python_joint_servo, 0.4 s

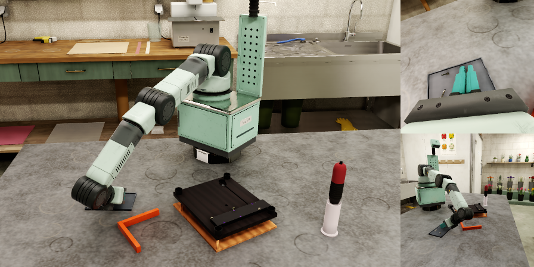R joints -10 95 -10 31 -9 106 -21, 477 -35 21, -73 -39 -56, -47 88 0, 6. Camera 1141 840 712, -71 -58 -40, -63 78 0
arm.servo_j([-0.170, 1.666, -0.169, 0.543, -0.155, 1.844, -0.358])
arm.gripper.move(0.006)

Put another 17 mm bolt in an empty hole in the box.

arm.servo_j([-0.188, 1.557, -0.167, 0.712, -0.156, 1.768, -0.351])
arm.gripper.move(0.000)
